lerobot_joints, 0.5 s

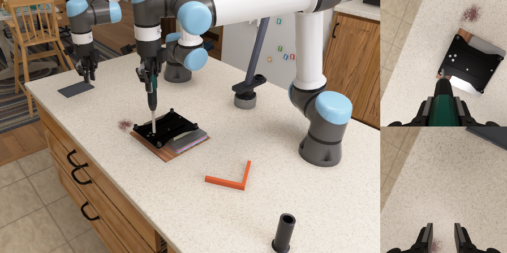R joints -10 4 112 117 90 50, 559 -371 172, 0 0 -100, -87 -50 0, 30. L joints 27 14 83 96 90 -36, 523 32 289, -1 0 -100, -89 -45 1, 28. Camera 1036 817 761, -54 -62 -57, -76 65 1
{"right_j1.pos": -10.0, "right_j2.pos": 4.3, "right_j3.pos": 112.2, "right_j4.pos": 116.7, "right_j5.pos": 89.9, "right_j6.pos": 50.2, "right_grip.pos": 35, "left_j1.pos": 27.1, "left_j2.pos": 13.8, "left_j3.pos": 82.8, "left_j4.pos": 96.0, "left_j5.pos": 89.9, "left_j6.pos": -36.3, "left_grip.pos": 33}

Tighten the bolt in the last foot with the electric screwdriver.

{"right_j1.pos": -10.0, "right_j2.pos": 4.3, "right_j3.pos": 112.2, "right_j4.pos": 116.7, "right_j5.pos": 89.9, "right_j6.pos": 50.2, "right_grip.pos": 35, "left_j1.pos": 25.8, "left_j2.pos": 12.6, "left_j3.pos": 84.3, "left_j4.pos": 96.2, "left_j5.pos": 90.2, "left_j6.pos": -37.6, "left_grip.pos": 0}
